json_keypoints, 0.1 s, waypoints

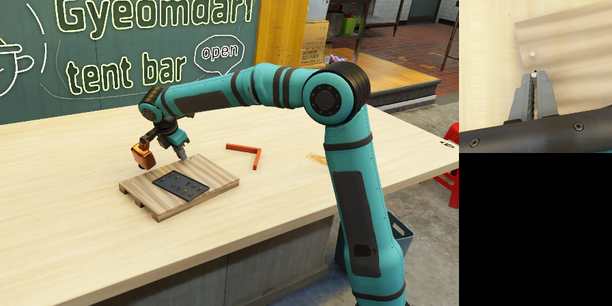R 783 140 55, 6 -43 -90, -99 -12 -1, 6. Base. Camera -257 784 725, 68 -56 -47, -60 -80 7
{"arm": {"points": [775.8, 192.0, 162.7, 795.5, 141.5, 54.8, 769.7, 138.5, 54.7]}, "base": [0.0, 0.0, 0.000]}

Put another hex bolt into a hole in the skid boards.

{"arm": {"points": [775.9, 188.3, 155.9, 792.5, 137.4, 48.0, 772.6, 135.1, 47.9]}, "base": [-0.1, -1.1, 0.000]}
